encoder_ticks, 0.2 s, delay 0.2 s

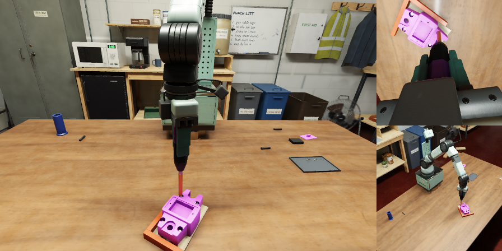R joints -9 39 -15 102 14 42 63, 492 -47 961, 0 1 -100, -97 -23 0, 32. Camera 877 -56 1187, -91 6 -41, 5 100 3
1943,2488,1873,3205,2212,2522,2760,32

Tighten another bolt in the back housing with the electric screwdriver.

1941,2493,1875,3203,2214,2518,2762,0
